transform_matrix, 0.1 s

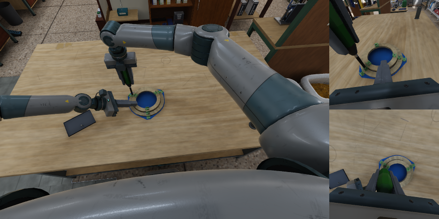R 636 127 146, 2 1 -100, -1 -100 -1, 34. L 560 112 49, 28 -77 -57, -94 -34 0, 0. Camera 124 -5 707, 50 -6 -86, -11 -99 0
right matrix: 1.000 -0.008 0.024 0.636 -0.008 -1.000 0.009 0.127 0.024 -0.009 -1.000 0.146; gripper: 0.034
left matrix: 0.195 -0.941 0.277 0.560 -0.540 -0.338 -0.770 0.112 0.819 0.001 -0.574 0.049; gripper: 0.000

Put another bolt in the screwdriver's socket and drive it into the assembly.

right matrix: 1.000 -0.008 0.025 0.635 -0.008 -1.000 0.009 0.127 0.025 -0.009 -1.000 0.147; gripper: 0.024
left matrix: 0.195 -0.941 0.277 0.560 -0.540 -0.339 -0.770 0.112 0.819 0.001 -0.574 0.046
